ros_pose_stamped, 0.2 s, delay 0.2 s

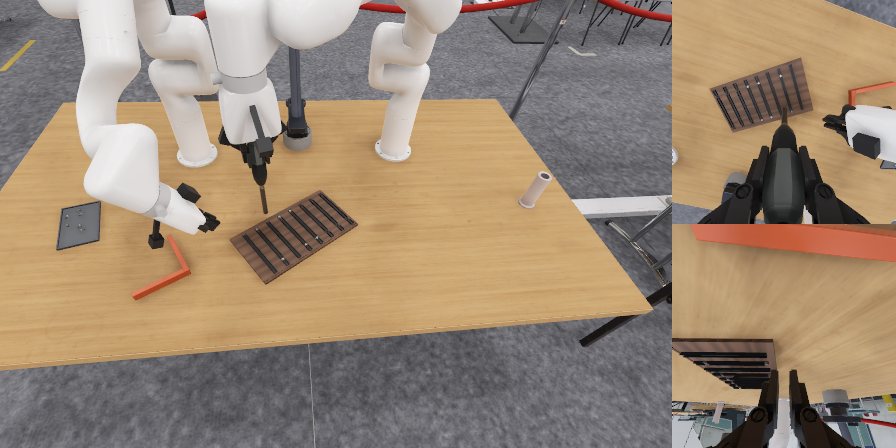R 427 -235 849, -31 46 -84, -83 -56 -1, 11. L 437 -91 1064, -1 1 -100, 29 -96 -1, 30. Camera 1005 -18 1514, -63 11 -77, 11 99 6
right_pose: {position: {x: 0.4266, y: -0.2349, z: 0.8488}, orientation: {x: -0.848, y: 0.446, z: 0.252, w: 0.137}}
right_gripper: {position: 0.0110}
left_pose: {position: {x: 0.4366, y: -0.0909, z: 1.0640}, orientation: {x: -0.989, y: -0.146, z: 0.006, w: 0.007}}
left_gripper: {position: 0.0297}

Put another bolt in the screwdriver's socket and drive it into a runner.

right_pose: {position: {x: 0.4296, y: -0.3374, z: 0.8517}, orientation: {x: -0.861, y: 0.437, z: 0.228, w: 0.121}}
right_gripper: {position: 0.0109}
left_pose: {position: {x: 0.4692, y: -0.1096, z: 1.0795}, orientation: {x: -0.999, y: -0.031, z: 0.002, w: 0.005}}
left_gripper: {position: 0.0000}
